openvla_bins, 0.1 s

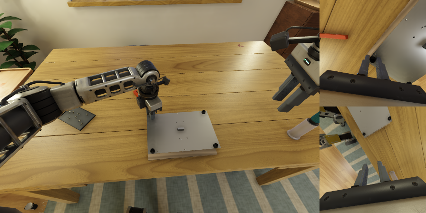R 300 -12 336, 0 64 76, 18 -75 63, 27. L -39 33 580, 0 64 77, 50 67 -56, 19. Base. Head 5 50. Camera 537, 0 -64 -77

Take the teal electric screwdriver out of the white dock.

128 128 128 128 128 128 63 128 127 127 128 128 128 53 128 128 128 128 128
